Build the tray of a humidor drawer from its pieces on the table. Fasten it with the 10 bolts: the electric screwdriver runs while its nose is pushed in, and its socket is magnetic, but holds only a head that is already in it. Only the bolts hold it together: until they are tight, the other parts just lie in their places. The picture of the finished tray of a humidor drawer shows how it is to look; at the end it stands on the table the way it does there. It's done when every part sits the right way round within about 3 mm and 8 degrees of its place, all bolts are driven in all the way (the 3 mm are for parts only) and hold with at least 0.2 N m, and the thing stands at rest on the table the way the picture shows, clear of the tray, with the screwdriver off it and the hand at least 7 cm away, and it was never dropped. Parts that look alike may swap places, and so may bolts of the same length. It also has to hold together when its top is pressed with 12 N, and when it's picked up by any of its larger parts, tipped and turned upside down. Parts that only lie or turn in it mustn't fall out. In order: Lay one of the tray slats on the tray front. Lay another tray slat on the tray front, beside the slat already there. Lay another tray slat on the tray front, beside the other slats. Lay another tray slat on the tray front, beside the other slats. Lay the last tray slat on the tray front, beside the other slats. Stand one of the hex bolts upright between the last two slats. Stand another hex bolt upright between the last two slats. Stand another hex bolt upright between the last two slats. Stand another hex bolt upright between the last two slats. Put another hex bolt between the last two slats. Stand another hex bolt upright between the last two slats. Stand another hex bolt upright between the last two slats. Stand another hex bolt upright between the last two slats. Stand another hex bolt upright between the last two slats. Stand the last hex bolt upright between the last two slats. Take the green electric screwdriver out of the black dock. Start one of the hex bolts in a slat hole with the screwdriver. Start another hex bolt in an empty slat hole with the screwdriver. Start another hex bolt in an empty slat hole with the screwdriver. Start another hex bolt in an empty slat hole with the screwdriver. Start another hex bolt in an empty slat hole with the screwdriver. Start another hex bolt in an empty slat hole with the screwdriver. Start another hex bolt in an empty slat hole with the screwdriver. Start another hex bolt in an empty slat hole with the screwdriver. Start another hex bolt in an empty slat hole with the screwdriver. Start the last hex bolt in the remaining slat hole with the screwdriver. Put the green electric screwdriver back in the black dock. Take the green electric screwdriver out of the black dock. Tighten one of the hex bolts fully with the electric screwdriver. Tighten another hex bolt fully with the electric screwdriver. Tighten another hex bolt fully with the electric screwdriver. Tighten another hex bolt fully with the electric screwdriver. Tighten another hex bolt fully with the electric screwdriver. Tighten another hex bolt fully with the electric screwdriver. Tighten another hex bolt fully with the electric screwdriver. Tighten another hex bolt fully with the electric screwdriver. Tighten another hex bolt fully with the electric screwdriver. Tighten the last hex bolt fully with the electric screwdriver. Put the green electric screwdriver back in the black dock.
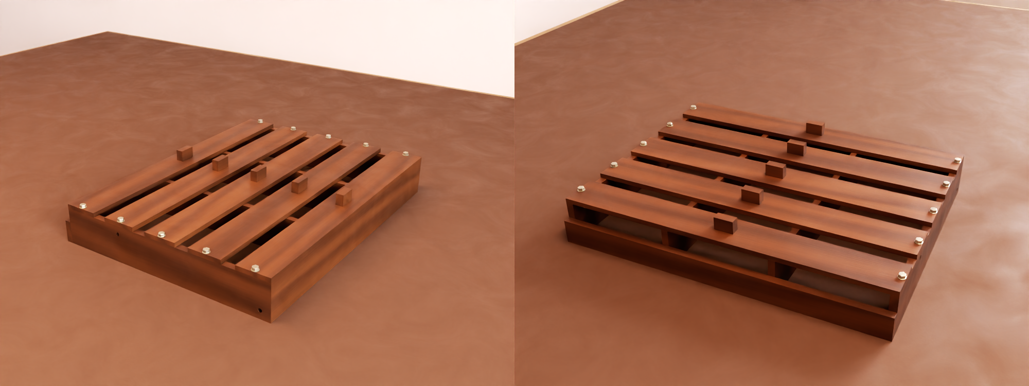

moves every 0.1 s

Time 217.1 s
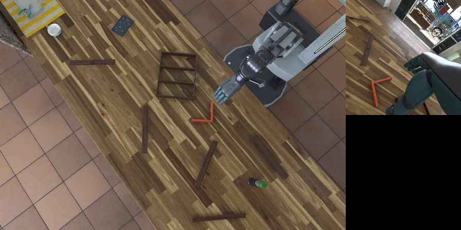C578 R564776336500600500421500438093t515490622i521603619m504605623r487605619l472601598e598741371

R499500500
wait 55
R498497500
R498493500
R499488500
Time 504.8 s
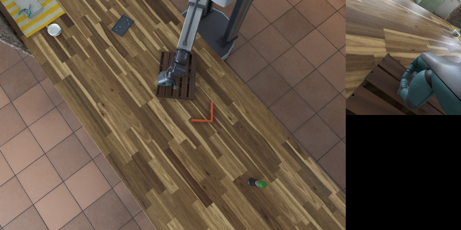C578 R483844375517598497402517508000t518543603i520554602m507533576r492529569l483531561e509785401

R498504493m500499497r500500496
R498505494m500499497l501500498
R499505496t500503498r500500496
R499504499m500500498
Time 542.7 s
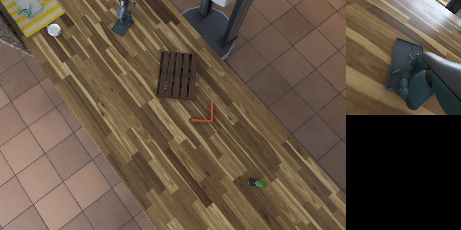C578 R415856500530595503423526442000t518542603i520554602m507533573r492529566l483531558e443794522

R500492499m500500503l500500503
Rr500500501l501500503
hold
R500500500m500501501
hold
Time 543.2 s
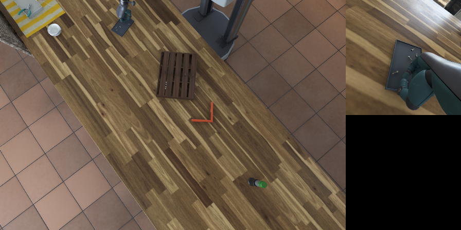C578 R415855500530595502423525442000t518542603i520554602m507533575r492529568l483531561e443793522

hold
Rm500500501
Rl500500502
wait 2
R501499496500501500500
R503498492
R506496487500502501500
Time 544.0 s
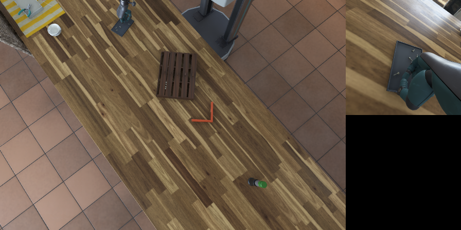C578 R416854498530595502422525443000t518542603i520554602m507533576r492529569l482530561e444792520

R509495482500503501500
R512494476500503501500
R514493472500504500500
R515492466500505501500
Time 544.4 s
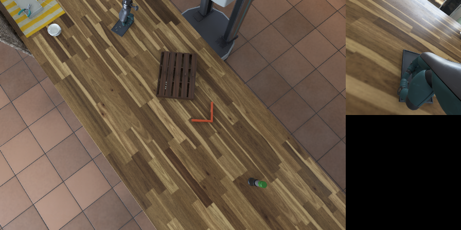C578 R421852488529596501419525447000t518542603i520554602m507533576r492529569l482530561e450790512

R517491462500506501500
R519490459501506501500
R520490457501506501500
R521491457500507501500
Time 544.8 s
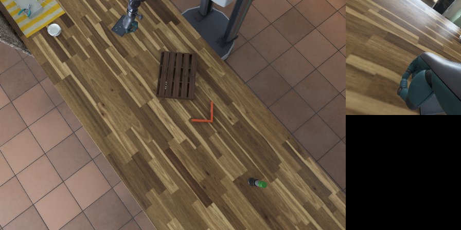C578 R429847471527596500414524454000t518542603i520554602m507533576r492529569l482530561e459786498

R523491457500507501500
R524491457500507501500
R524491456500506501500
R522492456500506501500
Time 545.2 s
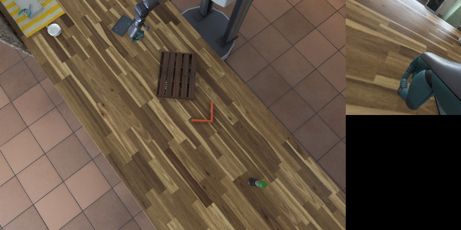C578 R439843453525597498410522464000t518542603i520554602m507533576r492529569l482530561e470783482

R522492456501507501500
R522493456501507501500
R522494456501507501500
R521495456500507501500i500499500
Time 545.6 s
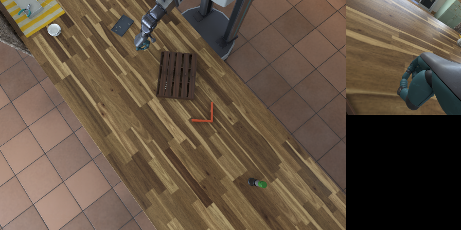C578 R449840434523597497406521474000t518542603i520554602m507533576r492529569l482530562e479781464

R520496456500506501500
R521496455501506500500
R521497454501507500500
R521498456501507501500
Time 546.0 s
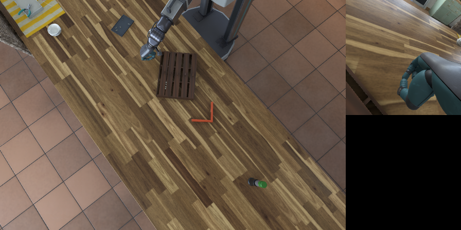C578 R458839414521598496403520484000t518543603i520554603m507533576r492529569l482530562e487780445

R521499458501507501500
R522498458500506500500
R522498457500506500500
R521499456501507500500
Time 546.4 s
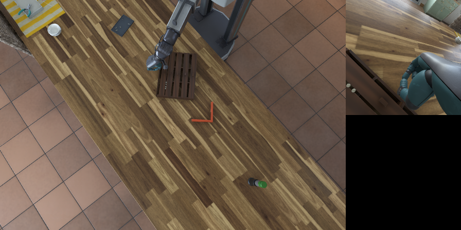C578 R468838396519598496402519493000t518543603i520554603m507533576r492529569l482530562e496779426

R521500455501507500500
R519500458501506501500
R518501461501505501500
R516502466501505500500
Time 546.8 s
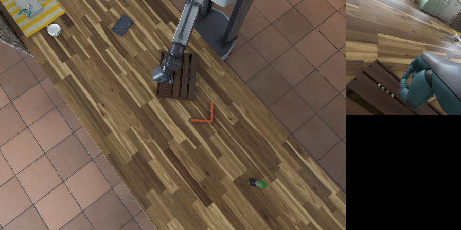C578 R477838378518598496402518503000t518543603i520554603m507533576r492529569l482530562e504780406

R515503471500505500500
R510507479500503500500
R506511487500502500500
R502512495
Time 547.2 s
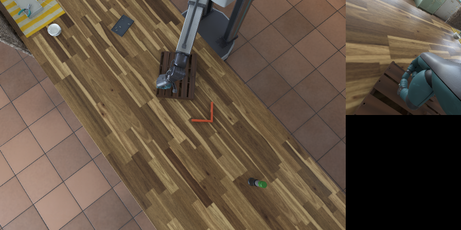C578 R482841368517598496402517509000t518543603i520554603m507533576r492529569l482530562e508783395

R500509499
R499505501
hold
hold
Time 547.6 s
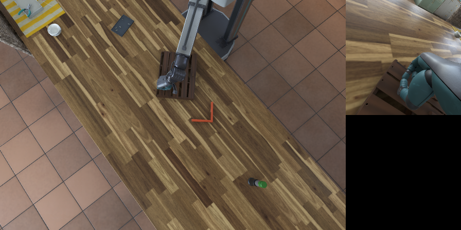C578 R482844368517598496402517509000t518543603i520554603m507533576r492529569l482530562e508785395

hold
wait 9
R499500499t500503498i500497498
R499501495501500500500i501497498m500500498r500500498l501501499
R498503493m500500497r500500497l501501498
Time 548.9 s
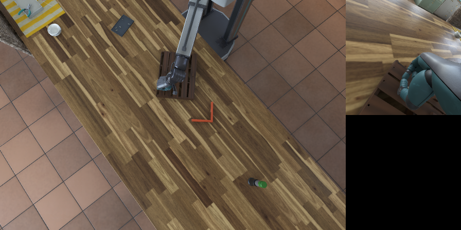C578 R482844366517598496402517509000t518543603i520554603m507533575r492529568l483531561e508785394

R498504494m500500496r500500496
R499505496l501500499
R499505498r500500497l501500499
R499504499t501503498
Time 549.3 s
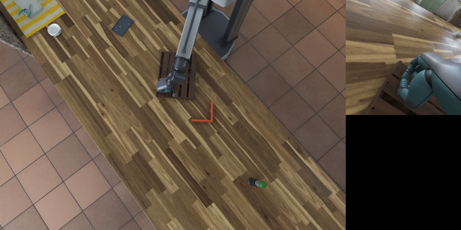C578 R482847365517598497402517509000t518543603i520553602m507533572r492529565l483531558e508787391

Rm500499499
hold
hold
hold
hold
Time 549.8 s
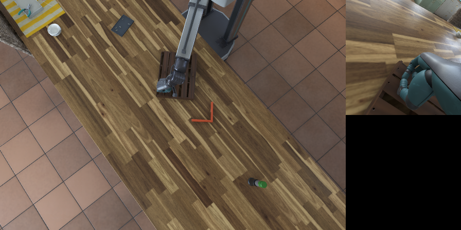C578 R482847365517598497402517509000t518543603i520553602m507532571r492529565l483531558e508788391

Rt500502499i500498499
R499500501t500501500i500499500r500500499
Rt500499500i500501500r500500501l500500501
Rr499500500l499500500
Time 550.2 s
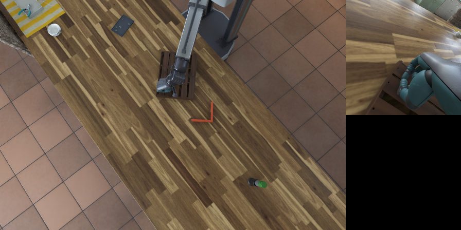C578 R482847365517598497402517509000t518542603i520554603m507532571r493529565l483531558e508788391

Rt500498500i500502500r500500499l501500500
Rt500497500i499504501m500501506r500500503l500500504
Rt500497501m500502509
Rm500502509r500499507l499501509
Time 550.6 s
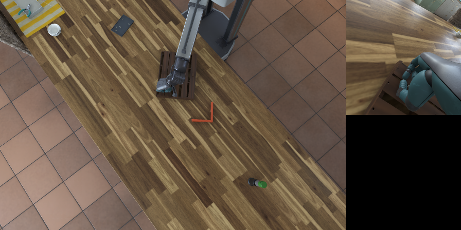C578 R482847365517598497402517509000t518539603i519557603m507533578r492529568l482531562e507788391

Rm499502508r499500505l500501507
R499499500m500501503r499500504l500500504
R499497501t500498500i499503501m500501502r499501502l500500502
R500494502m500501501r500501502l500500502
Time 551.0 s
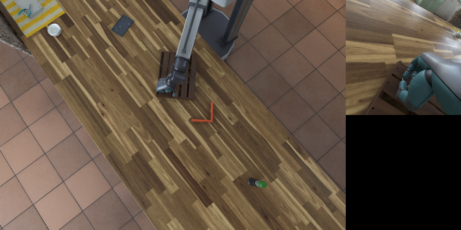C578 R482846365517598497402517509000t518538604i519559604m507535583r491529574l482531567e508787391

R500492504t500498500m500501503r500501502l501501502
R500492506t500498500r500501502l501501502
R500493508m500501502r500501502l500501502
R500494507r500501502
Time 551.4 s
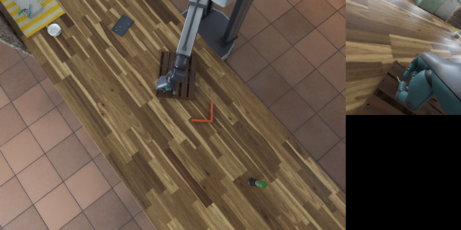C578 R482843368517598496402517509000t518536604i519560604m507536586r492531577l482532570e508785394

R500496506
R499498503m500500501
hold
hold
hold
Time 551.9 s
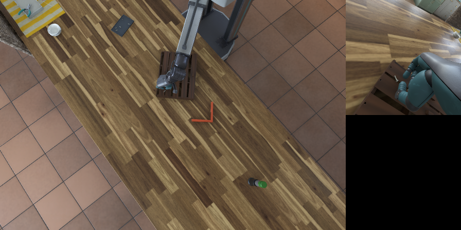C578 R482842369517598497402517509000t518536604i519560604m507536587r492531578l482532570e508784395

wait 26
R499500500499500499500
R498502498497500499500
R497504495494500499500
R496506493492500498500
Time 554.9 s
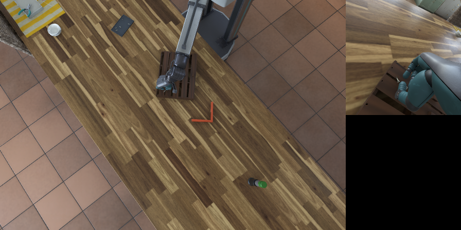C578 R482843367518598492402519508000t518536604i519560604m507536587r492531578l482532570e507784396

R496506494492500498500
R497506496494500499500
R498506498
R499505500
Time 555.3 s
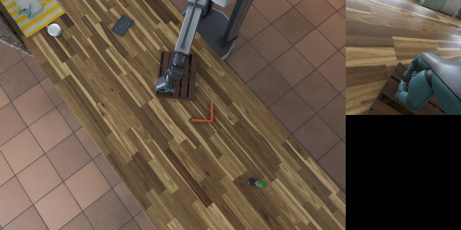C578 R481846365520597484402521506000t518536604i519560604m507536587r492531578l482532570e506787398

R499504501
hold
hold
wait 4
R500500500
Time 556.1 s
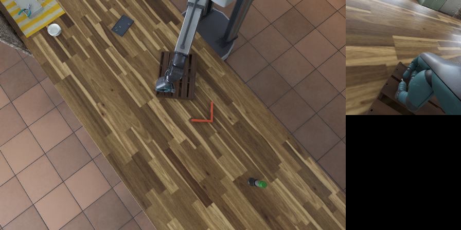C578 R481847365520597484402521506000t518536604i519560604m507536587r492531578l482532570e506788398

R500500499
R501500499
R501500500
R502500500
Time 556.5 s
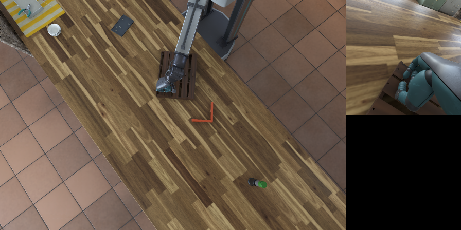C578 R482847365520597484402521506000t518536604i519560604m507536587r492531578l482532570e506788398

hold
R501500500
R501500500
R502500500
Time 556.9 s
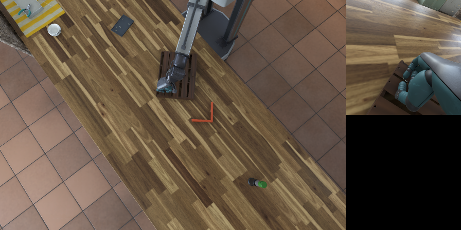C578 R482847364520597484402521506000t518536604i519560604m507536587r492531578l482532570e507788397

hold
R501499500
hold
hold
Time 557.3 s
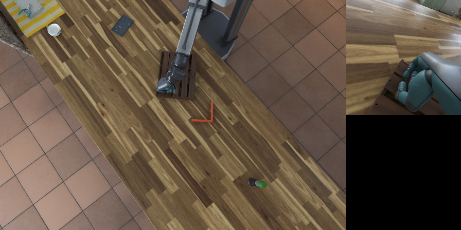C578 R483847364520597484402521506000t518536604i519560604m507536587r492531578l482532570e508788397

R498498501
R499495501
R499493502
R500492504
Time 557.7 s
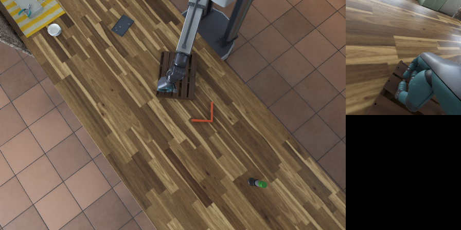C578 R483845365520597484402521506000t518536604i519560604m507536587r492531578l482532570e508786398

R499492507
R499494508
R499495507
R500497505
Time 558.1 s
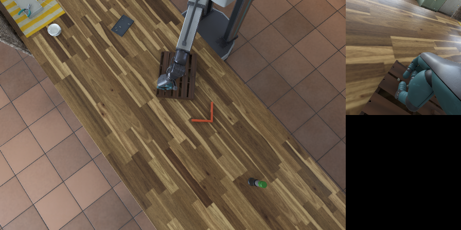C578 R483842368520597484402521506000t518536604i519560604m507536587r492531578l482532570e508784401

hold
hold
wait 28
R497499503
R493498507500501500500
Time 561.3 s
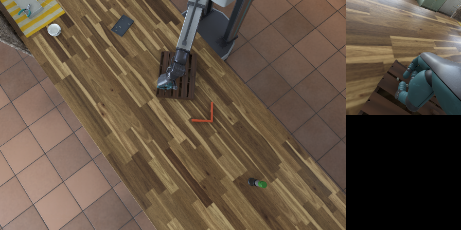C578 R483842368520597484402521506000t518536604i519560604m507536587r492531578l482532570e508784401

R488498515500503500500
R483497522500504500500
R479496530500505501500
R474496535500506501500
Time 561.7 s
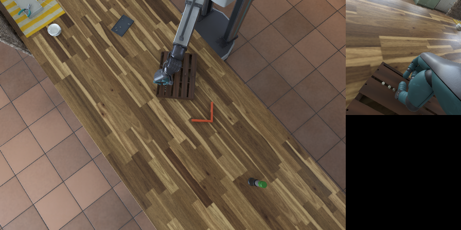C578 R476841377518597483403520512000t518536604i519560604m507536587r492531578l482532570e503783409

R472497538500507501500
R471497539500508501500
R470497540500508502500
R469497539501508502500
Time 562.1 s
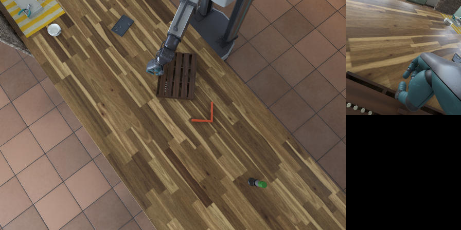C578 R464840393515597480404519522000t518536604i519560604m507536587r492531578l482532570e495782423

R469498539501508501500
R470498540501508501500
R470499541501507502500
R469499542501507502500
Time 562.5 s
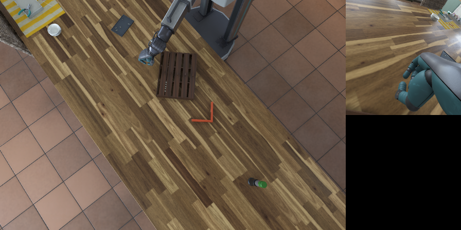C578 R451839410511597480407517533000t518536604i519560604m507536587r492531578l482532570e486781435

R469500542501508501500
R469501542501508501500
R469502542501508502500
R469501541501508502500
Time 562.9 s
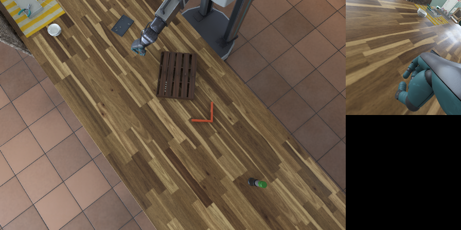C578 R438839428507598480411515543000t518536604i519560604m507536587r492531578l482532570e477781449

R469502540500508501500
R469503540501508501500
R469505540501507502500
R470507540501507502500
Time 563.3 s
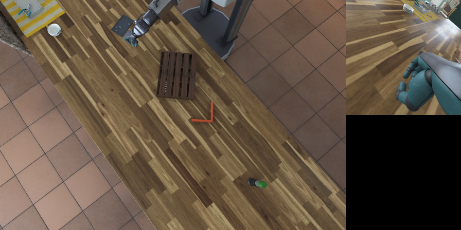C578 R425840445503598479416514553000t518536604i519560604m507536587r492531578l482532570e467783460

R470508540501508501500
R470508540501508501500
R469508540501508502500
R469507540501508502500
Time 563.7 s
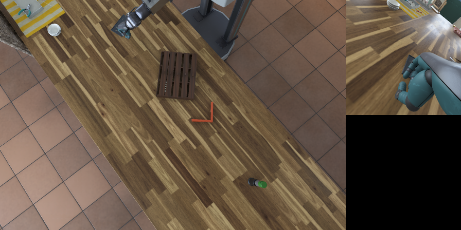C578 R413844462499598480422512562000t518536604i519560604m507536587r492531578l482532570e456786472

R470507540501508501500
R471508540502507501500
R474510535502506501500
R480513527501505501500
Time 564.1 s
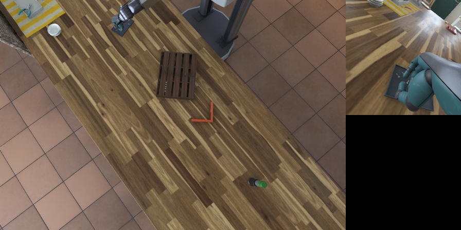C578 R400847479496598482429510570000t518536604i519560604m507536587r492531578l482532570e446789483

R487514517501504501500
R494513507
R499510501
R500505499
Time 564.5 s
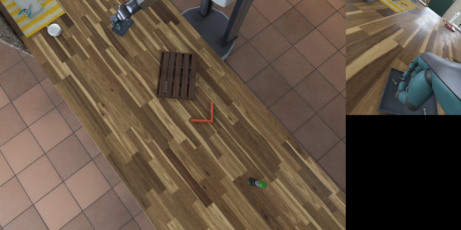C578 R397853483495598482431509572000t518536604i519560604m507536587r492531578l482532570e443794485

hold
hold
hold
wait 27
R497502498
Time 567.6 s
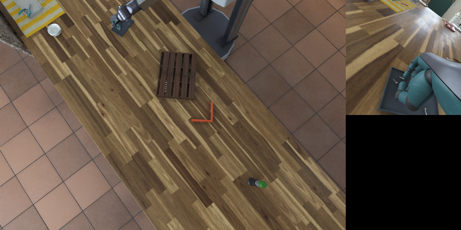C578 R397853483495598483431509572000t518536604i519560604m507536587r492531578l482532570e443794485

R495504496500501500500
R494506494
R494506494
R496507496
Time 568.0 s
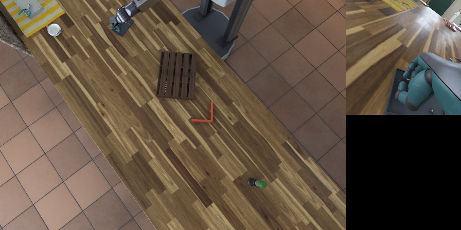C578 R395855481494598483432509573000t518536604i519560604m507536587r492531578l482532570e440796483

R498507498
hold
hold
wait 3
R499501500
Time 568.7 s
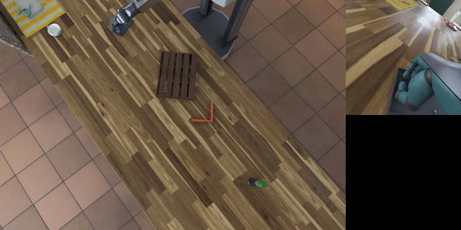C578 R395857480494598483432509573000t518536604i519560604m507536587r492531578l482532570e440798482

R499502500
R499502500
R499502500
R499502500
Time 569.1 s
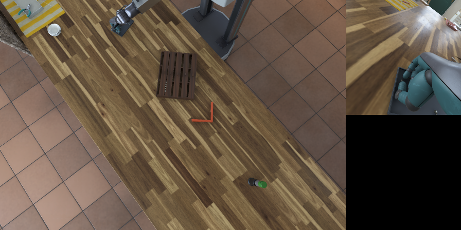C578 R394857480494598483432509573000t518536604i519560604m507536587r492531578l482532570e440798482

R499503500
R500503500t500501500i500499500
R500503500t500502500i500498500m500500499l501500500
Rt500504498i500497499m500498496r500499496l501499497
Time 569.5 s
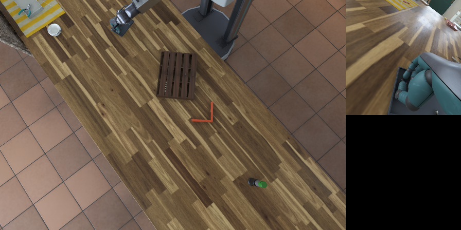C578 R394858481494598483432509573000t518536604i519559603m507536587r492531578l482532570e440799482

Rt500505498i500496499l502499496
Rm500498496r500499496
Rt500503499i500498499m500498496r500499496l502499496
R499499500t500503500i500498500m500498496r500499496l501499496
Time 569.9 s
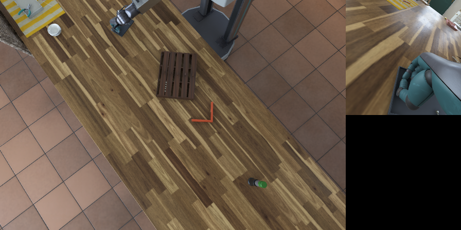C578 R394858481494598483432509573000t518541602i520555602m507534582r492530573l483531566e440799482

R499500500t500501500i500499500m500499496r500499496l501499496
R500504500t500497502i500503502r500499496l500500498
R500506500t500498502i500502502m500501500r500500499l500501502
R500505500500501500500m500502503r499501503l500501505
